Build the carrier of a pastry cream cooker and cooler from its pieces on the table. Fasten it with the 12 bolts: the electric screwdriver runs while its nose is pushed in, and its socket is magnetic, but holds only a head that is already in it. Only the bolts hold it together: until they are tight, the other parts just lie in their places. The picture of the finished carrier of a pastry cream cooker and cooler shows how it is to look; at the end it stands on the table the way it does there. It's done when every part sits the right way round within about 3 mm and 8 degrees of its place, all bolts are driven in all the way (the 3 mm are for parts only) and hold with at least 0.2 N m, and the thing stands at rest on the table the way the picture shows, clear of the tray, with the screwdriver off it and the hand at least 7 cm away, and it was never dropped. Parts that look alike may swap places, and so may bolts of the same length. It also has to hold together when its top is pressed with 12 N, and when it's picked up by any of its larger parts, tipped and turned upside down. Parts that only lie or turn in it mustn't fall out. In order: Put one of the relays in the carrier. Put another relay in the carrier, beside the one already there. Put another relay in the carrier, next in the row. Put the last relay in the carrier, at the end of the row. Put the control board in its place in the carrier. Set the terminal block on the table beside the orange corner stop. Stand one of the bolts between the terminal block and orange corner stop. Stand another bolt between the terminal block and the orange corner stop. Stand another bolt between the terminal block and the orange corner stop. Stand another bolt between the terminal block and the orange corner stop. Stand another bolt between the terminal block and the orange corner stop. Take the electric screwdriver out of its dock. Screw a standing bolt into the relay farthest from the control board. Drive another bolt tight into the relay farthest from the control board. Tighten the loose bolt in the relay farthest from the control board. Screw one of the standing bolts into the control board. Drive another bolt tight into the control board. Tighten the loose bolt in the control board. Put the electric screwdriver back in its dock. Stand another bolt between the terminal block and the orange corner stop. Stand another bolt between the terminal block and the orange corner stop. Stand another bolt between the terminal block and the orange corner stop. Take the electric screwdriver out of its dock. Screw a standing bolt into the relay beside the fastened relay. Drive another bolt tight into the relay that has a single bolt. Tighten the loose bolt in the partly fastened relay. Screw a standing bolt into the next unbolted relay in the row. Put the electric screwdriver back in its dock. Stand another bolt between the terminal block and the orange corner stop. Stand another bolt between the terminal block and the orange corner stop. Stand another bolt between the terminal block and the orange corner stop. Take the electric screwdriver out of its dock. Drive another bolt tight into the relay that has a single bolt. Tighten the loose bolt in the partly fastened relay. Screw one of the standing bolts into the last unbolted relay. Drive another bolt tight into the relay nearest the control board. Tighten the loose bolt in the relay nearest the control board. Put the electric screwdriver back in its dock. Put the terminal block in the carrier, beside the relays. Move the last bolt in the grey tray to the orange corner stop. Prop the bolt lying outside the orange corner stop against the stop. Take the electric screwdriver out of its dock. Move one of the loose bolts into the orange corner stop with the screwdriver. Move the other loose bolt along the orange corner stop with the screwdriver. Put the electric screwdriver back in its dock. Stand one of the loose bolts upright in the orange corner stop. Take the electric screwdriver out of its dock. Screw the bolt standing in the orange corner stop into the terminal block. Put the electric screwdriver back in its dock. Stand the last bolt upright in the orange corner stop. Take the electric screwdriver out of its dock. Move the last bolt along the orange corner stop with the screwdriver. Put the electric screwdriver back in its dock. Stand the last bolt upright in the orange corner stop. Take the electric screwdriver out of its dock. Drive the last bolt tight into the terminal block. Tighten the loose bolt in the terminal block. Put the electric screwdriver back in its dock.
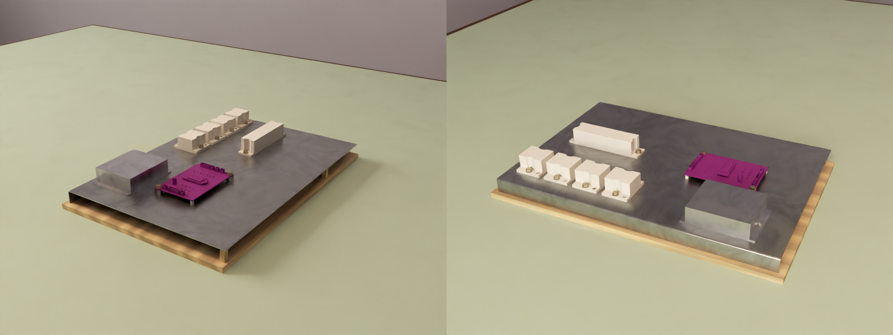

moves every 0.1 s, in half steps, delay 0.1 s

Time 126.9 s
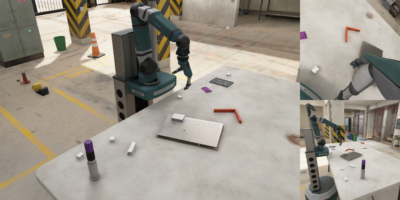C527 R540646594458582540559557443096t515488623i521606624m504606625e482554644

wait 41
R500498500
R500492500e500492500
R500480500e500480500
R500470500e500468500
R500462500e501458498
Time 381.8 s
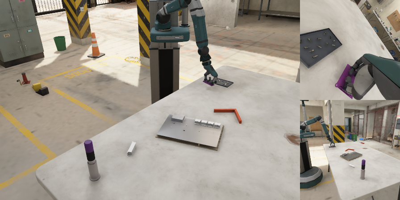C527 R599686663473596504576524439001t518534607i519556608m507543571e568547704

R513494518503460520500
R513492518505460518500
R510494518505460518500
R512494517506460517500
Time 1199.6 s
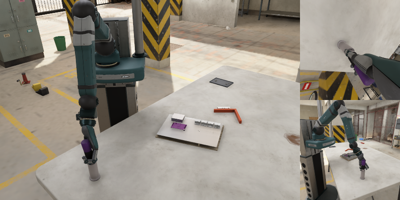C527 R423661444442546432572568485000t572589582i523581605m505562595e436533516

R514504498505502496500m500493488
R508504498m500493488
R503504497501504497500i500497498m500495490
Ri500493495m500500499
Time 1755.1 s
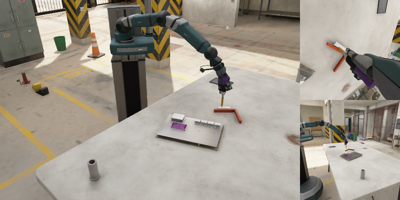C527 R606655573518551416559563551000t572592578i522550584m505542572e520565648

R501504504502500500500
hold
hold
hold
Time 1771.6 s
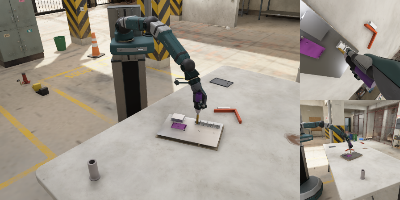C527 R559659529490552415572563529000t572592578i522549584m505541572e501572628

hold
hold
R496510497
hold
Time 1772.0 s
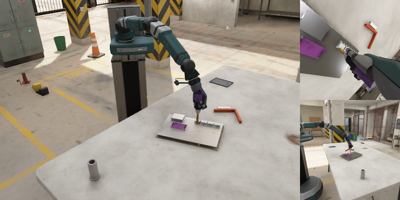C527 R559659529489552415572563530000t572592578i522549584m505541572e501573628

hold
hold
Ri500498494
hold
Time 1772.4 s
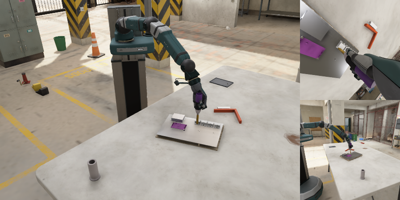C527 R559660529489552415572563530000t572592578i522549584m505541572e501573628

R496510497
hold
hold
hold
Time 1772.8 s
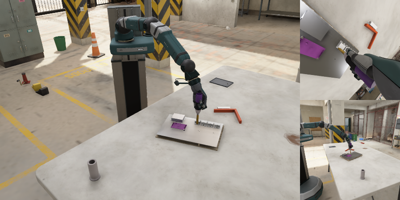C527 R559660529489552415572563530000t572592578i522549584m505541572e501573628

R496508499
hold
hold
Rm501501493
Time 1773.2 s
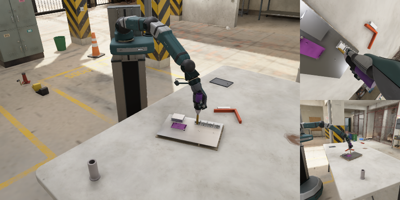C527 R559660529490551415572563530000t572592578i522549584m504541572e501573628

hold
hold
R494508497i500498494
hold
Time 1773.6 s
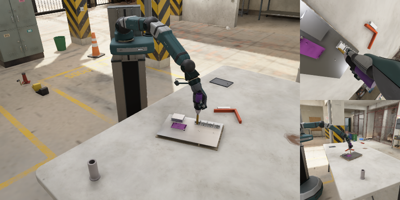C527 R559660529490552415572563530000t572592578i522549584m505541572e501573628

hold
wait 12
R496504499
R500496502
R502488502
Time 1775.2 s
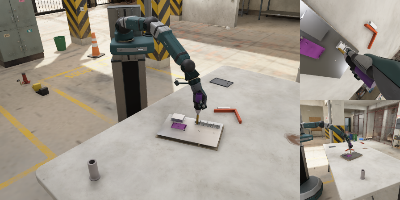C527 R559659529490552415572563530000t572592578i522549584m505541572e501572628

R500482502
R500472502
R500466502
R500476502
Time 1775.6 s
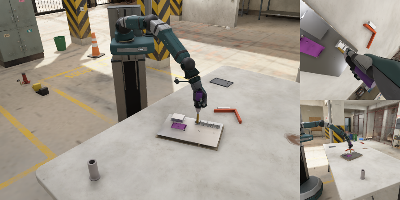C527 R559655530490551415572563529000t572592578i522549584m505541572e501568629

R500482500
R500488500
R500492500
R502496500
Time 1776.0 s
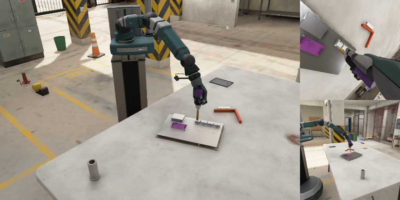C527 R559652529490551415572563529000t572592578i522549584m505541572e500566629

hold
hold
hold
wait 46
R503498507
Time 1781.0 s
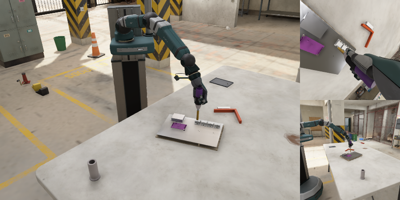C527 R559652529490551415572563529000t572592578i522549584m505541572e500567629

R510500526500498498500
R515504543502496498500
R514512539
R510516524
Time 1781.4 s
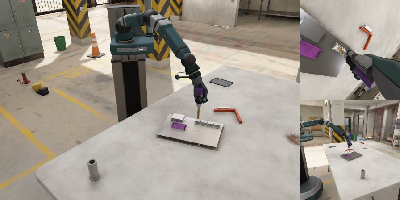C527 R561653535492551415572563531000t572592578i522549584m505541572e502562631

R506514513502498500500
hold
hold
hold
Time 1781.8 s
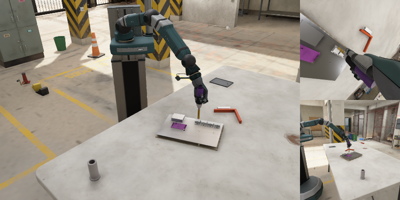C527 R562655537492552415571563531000t572592578i522549584m505541572e502563632

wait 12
R502500502
R502504500
R502506500
R500506502
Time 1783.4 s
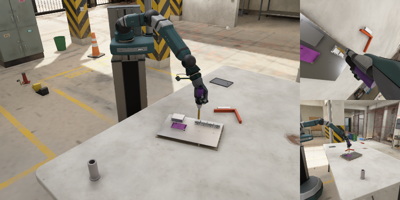C527 R562656537492552415571563531000t572592578i522549584m505541572e502564631

R500504502
R500502500
hold
R500500502
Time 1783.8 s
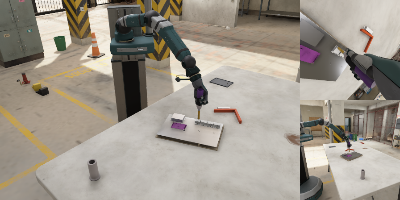C527 R562657536492551415571563531000t572592578i522549584m505541572e502565631

R500502502
hold
R500502502
R500502500
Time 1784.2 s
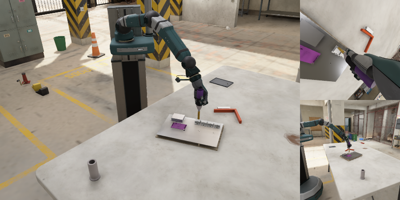C527 R562658536492552415571563531000t572592578i522549584m505541572e503565631

R500504500
R500506500
R500508500500500500500
R500510500
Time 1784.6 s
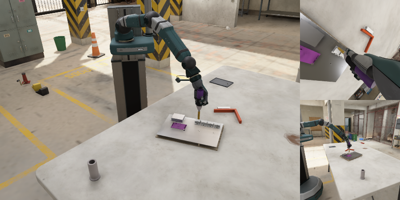C527 R562658536492552415571563531000t572592578i522549584m505541572e503566631

hold
R498508498
hold
hold
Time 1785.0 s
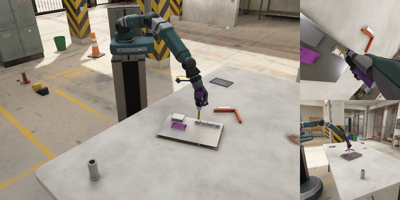C527 R562659536492552415571563531000t572592578i522549584m505541572e503567631

R498504500
hold
hold
hold
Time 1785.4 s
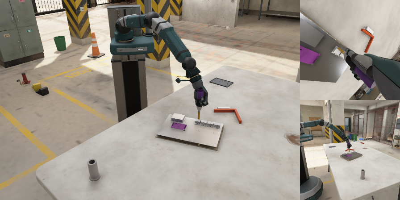C527 R562659536492552415571563532000t572592578i522549584m505541572e503567631

hold
hold
hold
hold
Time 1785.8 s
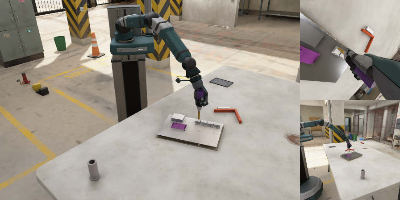C527 R562659536492552415571563532000t572592578i522549584m505541572e503566631

hold
hold
hold
hold
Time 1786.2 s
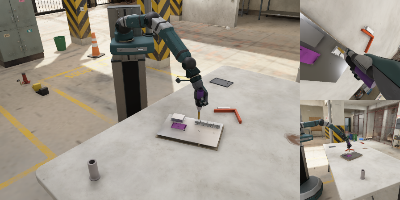C527 R562659536492552415571563532000t572592578i522549584m505541572e503566631

hold
hold
R498506500
R498510500
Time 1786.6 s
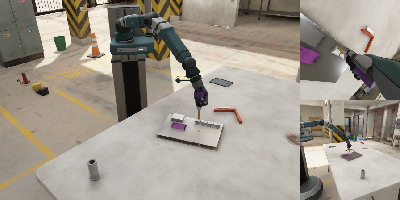C527 R562659536492552415571563531000t572592578i522549584m505541572e503566631

hold
R498510500
hold
hold
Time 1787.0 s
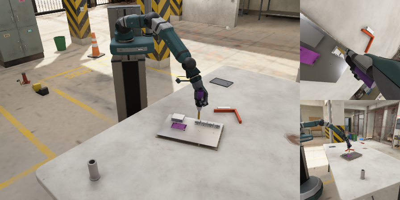C527 R562659536492552415571563532000t572592578i522549584m505541572e503567631

hold
hold
hold
hold
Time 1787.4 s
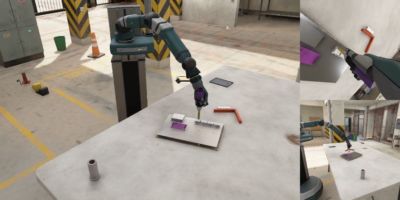C527 R562660536492552415571563532000t572592578i522549584m505541572e503567631

R498508500
hold
hold
hold
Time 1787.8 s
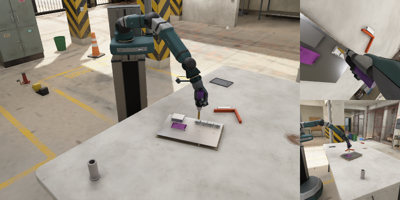C527 R562660536492552415571563532000t572592578i522549584m505541572e503567631

hold
hold
hold
Ri500498494
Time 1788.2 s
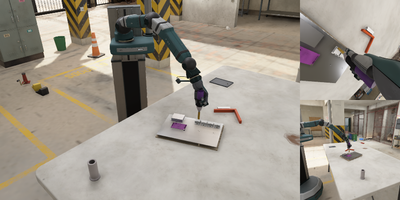C527 R562660536492552415571563532000t572592578i522549584m505541572e503567631

hold
hold
hold
hold
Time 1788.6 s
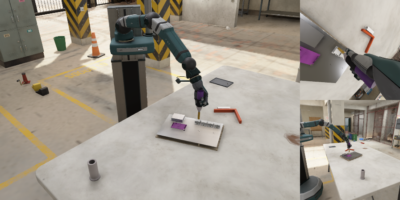C527 R562660536492552415571563532000t572592578i522548584m505541572e503567631

hold
hold
hold
hold
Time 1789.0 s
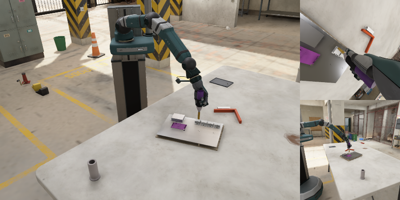C527 R562660536492552415571563532000t572592578i522548584m505541572e503567631

hold
hold
hold
hold
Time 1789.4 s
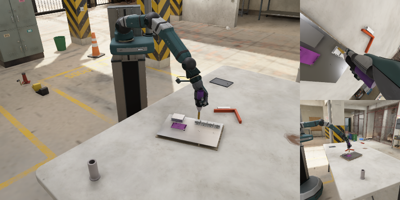C527 R562660536492552415571563532000t572592578i522548584m505541572e503567631

R498506500
R500498502
R501490504
R501484504
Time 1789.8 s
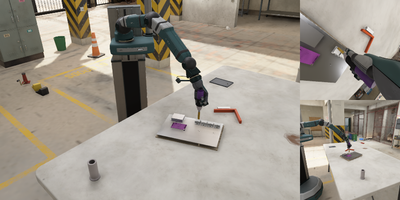C527 R562659537492552415571563532000t572592578i522548584m505541572e503566631

R502474502
R501468506
R501474506
R502480502
